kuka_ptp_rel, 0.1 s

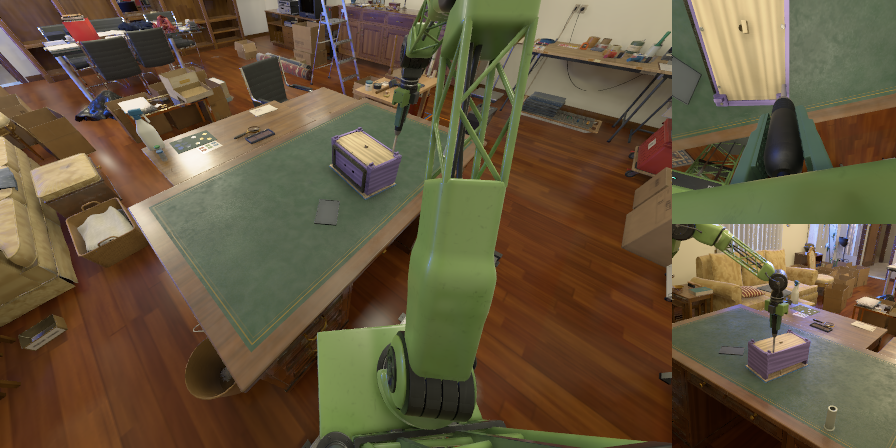R joints 10 35 87 0 57 127, 896 -152 293, 1 0 -100, 67 -74 0, 30. Torso joints 580. Base. Head -5 50. Camera 16 188 737, 64 -6 -77, -9 -100 0

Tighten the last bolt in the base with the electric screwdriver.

GRIP(19.8)
